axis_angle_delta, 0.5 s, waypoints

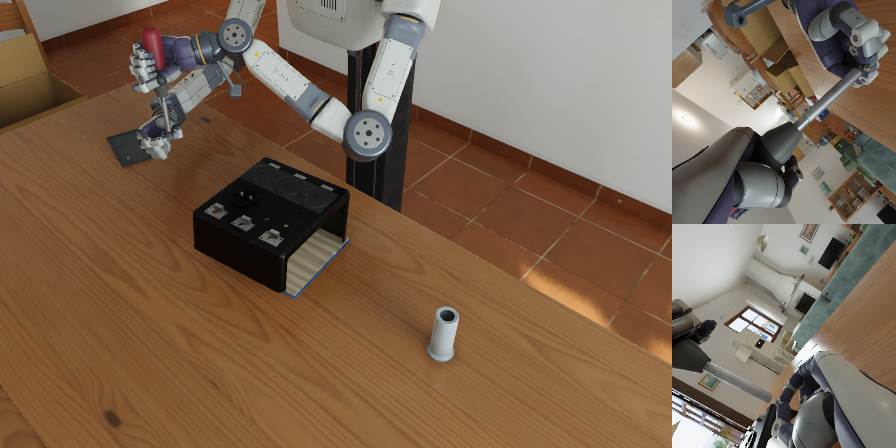R 544 -53 921, 4 98 17, 100 -4 0, 0, tips 18 39 106, 19 51 108, 6 45 63, -10 43 56, -22 42 51. L 597 -61 1079, 100 3 -6, -2 98 20, 0, tips 36 -60 105, 19 -34 73, 6 -35 74, -8 -28 70, -20 -27 69. Base. Camera 1078 919 1611, -55 -50 -66, -67 74 0

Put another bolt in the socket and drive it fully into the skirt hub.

right position: 0.0 -0.1 0.1; rotation: 0.00 0.00 -1.00 6.0; thumb: 0.0 0.3 -0.3; index: 0.1 -0.5 -0.3; ring: 0.0 0.0 0.0; little: 0.0 0.0 0.0
left position: -0.1 0.6 0.1; rotation: 0.00 0.08 1.00 6.0; thumb: -0.2 -1.1 -0.7; index: 0.2 -1.0 -1.6; middle: 0.1 -0.8 -2.3; ring: -0.2 -1.3 -2.2; little: -0.3 -1.4 -2.2
base: 0.0 0.0 0.0
